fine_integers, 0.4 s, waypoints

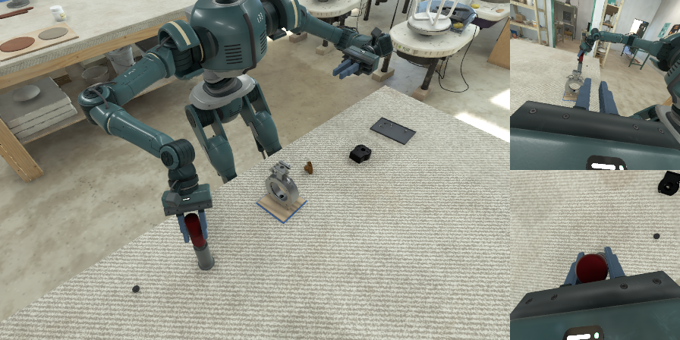R 536 -499 168, 44 -23 -87, -47 -88 0, 35. L 428 127 316, 0 -100 -9, -100 0 0, 16. Base. Camera 973 -618 836, -56 40 -73, 63 78 -5
53586,-49890,16825,28405,-7023,7486,3493,42847,12729,31648,12770,-12791,11640,1596,0,0,0

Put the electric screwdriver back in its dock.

53562,-49872,16683,28392,-7011,7488,47,42911,12793,31511,12800,-12847,11629,1596,0,-14,0
